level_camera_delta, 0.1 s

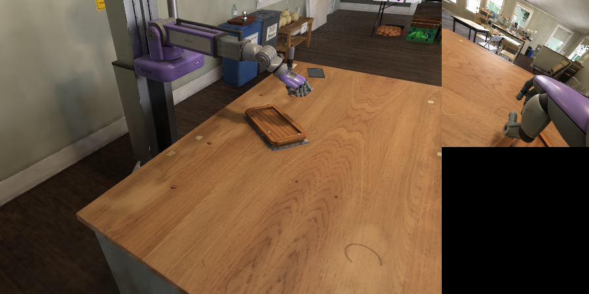R 331 553 1152, 28 95 10, 79 -17 -58, 13, tips 18 26 104, 17 70 106, 6 36 87, -9 31 78, -18 32 70. Base. Camera 698, -1 58 82, 100 2 0

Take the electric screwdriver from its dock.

R510491550516494493501t500500500i500500500r500500499l500500500 B500500500
